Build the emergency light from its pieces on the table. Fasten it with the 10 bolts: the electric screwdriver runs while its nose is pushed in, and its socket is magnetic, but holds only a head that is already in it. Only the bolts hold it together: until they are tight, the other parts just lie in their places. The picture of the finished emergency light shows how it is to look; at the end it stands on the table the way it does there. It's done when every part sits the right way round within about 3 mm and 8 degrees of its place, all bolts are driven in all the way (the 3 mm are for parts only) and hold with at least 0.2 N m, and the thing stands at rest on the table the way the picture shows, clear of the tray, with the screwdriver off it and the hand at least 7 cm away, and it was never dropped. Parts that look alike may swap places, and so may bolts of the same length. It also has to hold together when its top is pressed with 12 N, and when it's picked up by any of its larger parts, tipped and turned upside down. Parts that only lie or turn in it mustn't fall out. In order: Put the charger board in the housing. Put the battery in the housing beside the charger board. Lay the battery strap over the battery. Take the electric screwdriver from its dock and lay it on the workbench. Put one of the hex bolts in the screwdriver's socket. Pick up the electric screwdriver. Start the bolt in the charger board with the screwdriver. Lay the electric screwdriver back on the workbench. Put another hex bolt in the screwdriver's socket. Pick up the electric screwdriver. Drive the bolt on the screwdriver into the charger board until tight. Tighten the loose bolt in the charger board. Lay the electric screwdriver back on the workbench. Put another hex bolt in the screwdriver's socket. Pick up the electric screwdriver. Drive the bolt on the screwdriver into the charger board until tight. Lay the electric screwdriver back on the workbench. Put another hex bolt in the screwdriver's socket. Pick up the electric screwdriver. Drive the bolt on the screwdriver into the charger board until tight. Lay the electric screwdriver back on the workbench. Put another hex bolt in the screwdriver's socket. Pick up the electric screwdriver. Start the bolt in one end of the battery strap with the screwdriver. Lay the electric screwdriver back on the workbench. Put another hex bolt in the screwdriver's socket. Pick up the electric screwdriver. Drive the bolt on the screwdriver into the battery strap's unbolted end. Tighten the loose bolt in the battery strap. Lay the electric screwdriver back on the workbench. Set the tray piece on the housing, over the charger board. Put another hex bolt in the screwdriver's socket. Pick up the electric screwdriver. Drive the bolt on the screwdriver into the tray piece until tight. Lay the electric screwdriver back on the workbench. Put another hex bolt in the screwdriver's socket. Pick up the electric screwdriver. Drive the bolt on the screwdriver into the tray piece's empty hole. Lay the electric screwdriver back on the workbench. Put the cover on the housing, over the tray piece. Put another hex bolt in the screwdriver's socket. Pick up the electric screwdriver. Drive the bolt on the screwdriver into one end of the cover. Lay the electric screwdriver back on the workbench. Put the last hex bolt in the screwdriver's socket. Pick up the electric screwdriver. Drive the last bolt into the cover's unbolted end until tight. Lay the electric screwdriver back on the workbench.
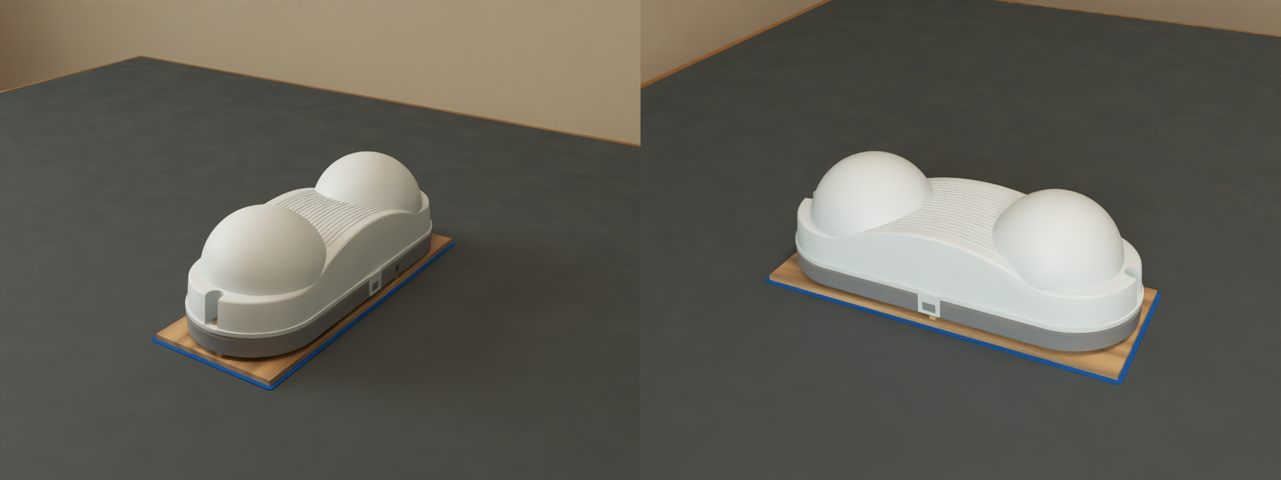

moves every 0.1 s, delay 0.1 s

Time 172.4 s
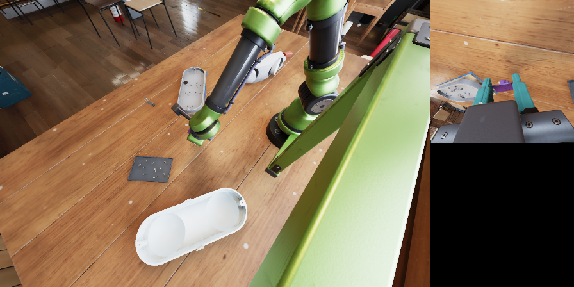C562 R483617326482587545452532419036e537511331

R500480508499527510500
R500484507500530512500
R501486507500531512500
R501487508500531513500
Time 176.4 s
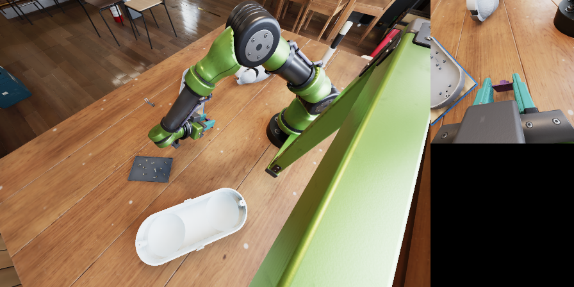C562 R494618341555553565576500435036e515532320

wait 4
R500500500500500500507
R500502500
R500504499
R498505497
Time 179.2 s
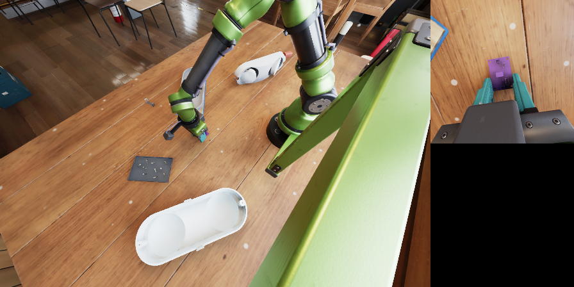C562 R483630328509599510576500435036e528517339

R498504498494500505515
R499501499497500503512
hold
hold
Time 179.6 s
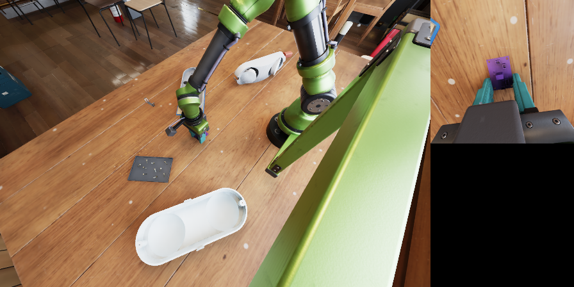C562 R482631327502600503576500435036e530516343

hold
hold
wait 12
R500497500
R500493499
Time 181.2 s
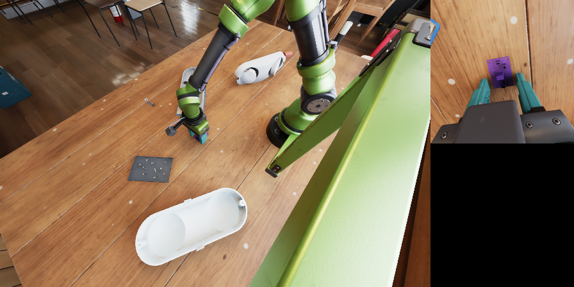C562 R482631328502600503576500435048e530516343

R499488499500499500500
R499483500500498500497
R500482501500494500500
R501484502500489499500
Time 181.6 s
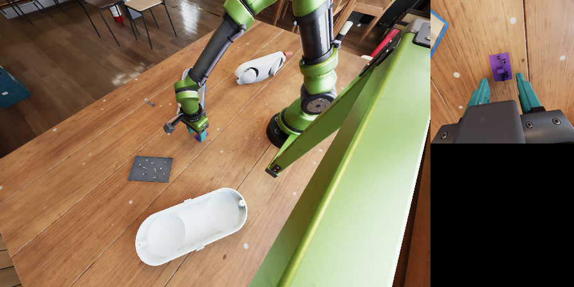C562 R482625327501600503578501437048e534514343

R501487502499483499500
R501492502499476500497
R501495504499472500500e504499510
R502497504499470500497
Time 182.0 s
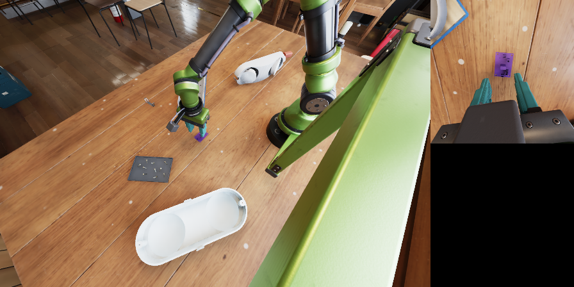C562 R482620328501600502593500463042e537511344

R502498504500469500500
R501498504500469500497
R501498504499469500500
R502498503499469500497
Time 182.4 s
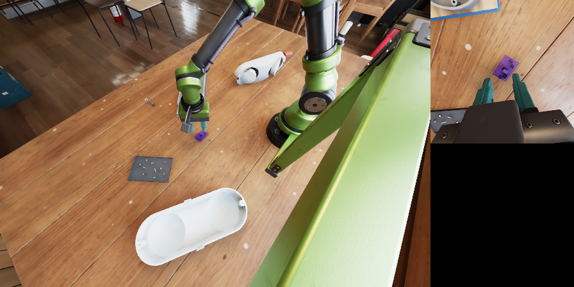C562 R483619330500600502599500510036e539511348

R502497503499469499500
R502497503499469499497e502502511
R501498503499471500500
R501498503500474500497
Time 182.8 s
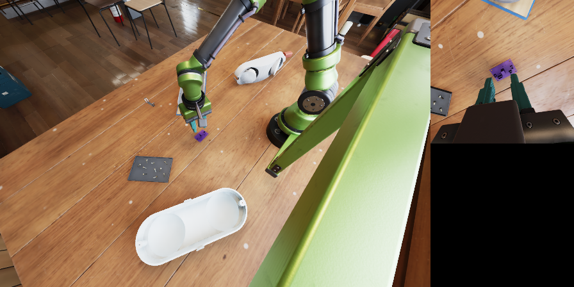C562 R484618332500600500584500555030e541511352

R501498503500480500500
R501499503500486500497
R501500501500492500500
hold
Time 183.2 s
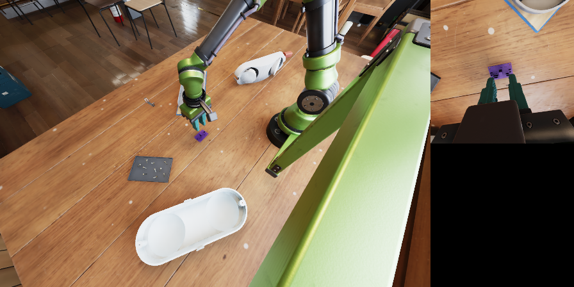C562 R484617333500600500565500576024e542512354

hold
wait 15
R500503499
R500507499
R501513498
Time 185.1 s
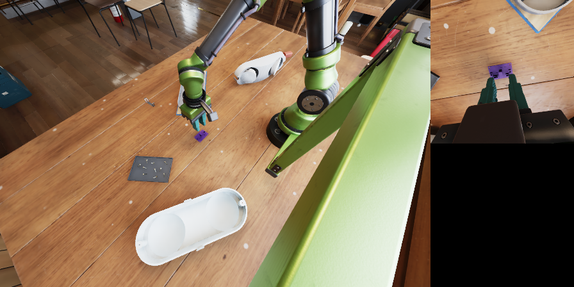C562 R484618333500600500565500576024e541512354

R501519497
R500520496
R500518496
R501514498
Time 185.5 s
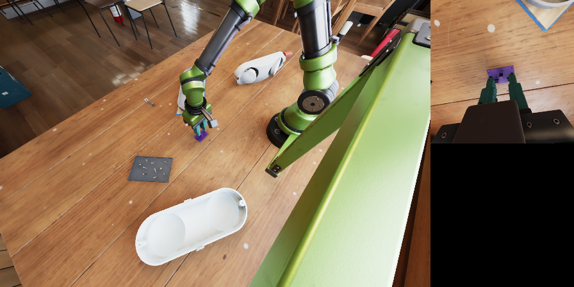C562 R484625331500600500565500576024e537515355

R501510500
R500505500
hold
hold
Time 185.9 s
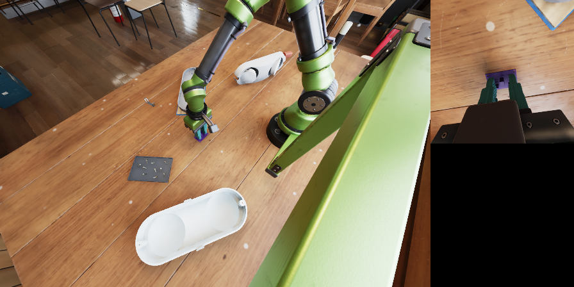C562 R485630331500600500565500576024e534517355

R500500500500500500476
hold
hold
hold
hold
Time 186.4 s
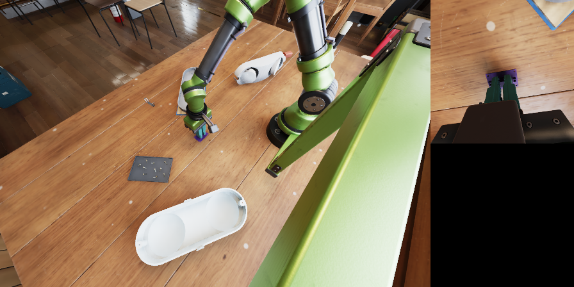C562 R485630331500600500565500576007e534517355

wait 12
R500498500
R500494501
R500489501500501500500
R500484502500502500500
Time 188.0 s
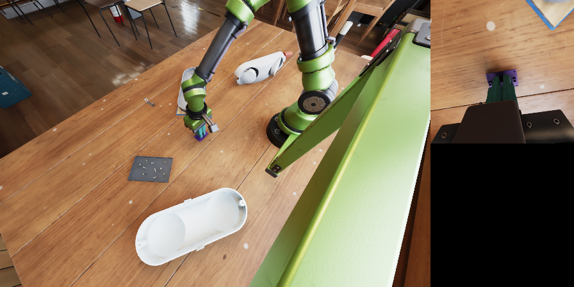C562 R485628331500600500565500576006e534516355

R499481504500505500500e512493502
R497481510500511500500
R496484518500518500500
R495488524500525500500
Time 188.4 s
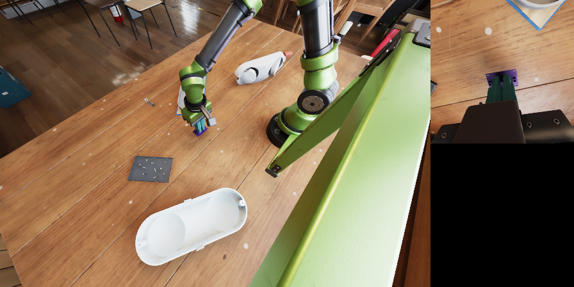C562 R484621333500600500572500570006e540513355

R495491528500529500500
R495494530500531500500
R494495531500533500500
R494495531500533500500
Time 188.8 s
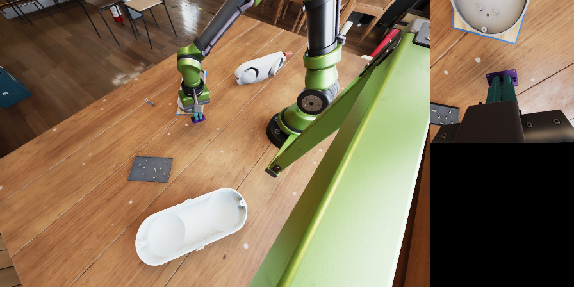C562 R482616345500600500594500534006e543511355

R494495532500533500500
R494497532500533500500
R494498531501533500500e497504508
R494499530501532500500
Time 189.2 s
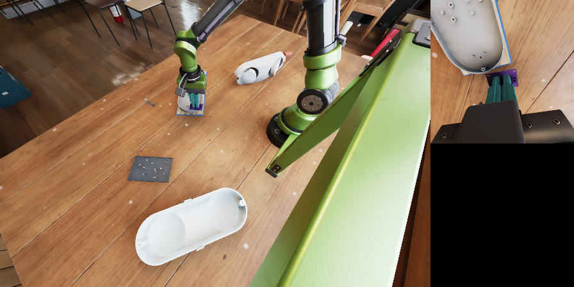C562 R479614359500600499598500482006e543512357

R495500531500532500500
R494500531500533501500
R494500531501533500500
R494500530501533500500
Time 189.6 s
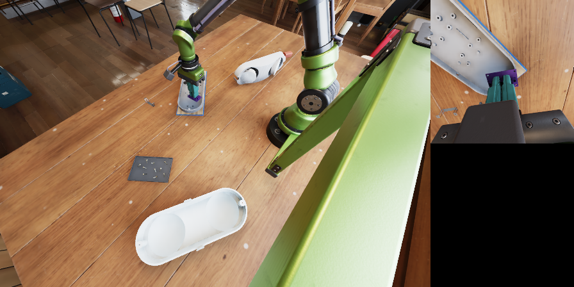C562 R476614373500600500577500436006e541514360

R494501530500532501500
R495504530500532500500
R495506530500531500500
R494507526500528500500
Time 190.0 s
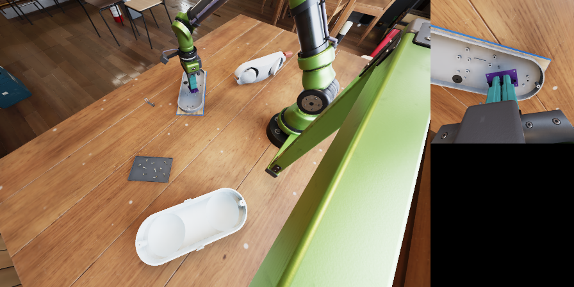C562 R474615387500600500537500407006e537518363

R495507522501523500500
R496505516501516500500
R498503510500510501500
R499502505
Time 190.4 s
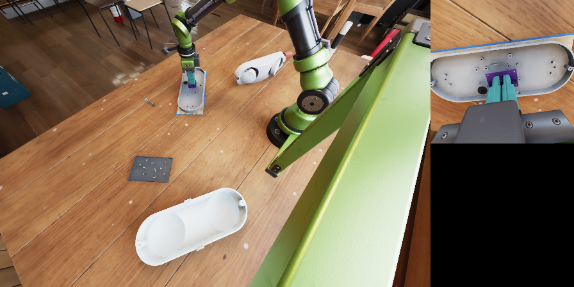C562 R472618397500600500502500400006e533522366

hold
hold
hold
hold
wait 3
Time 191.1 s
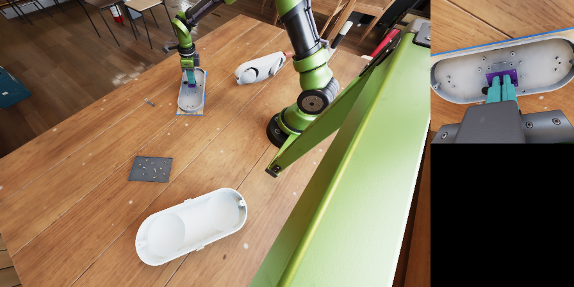C562 R472618398500600500498500400006e532523367

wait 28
R500501500
R500503501500500499500e500502504
R501507501
R500511501500500499500
R500513501
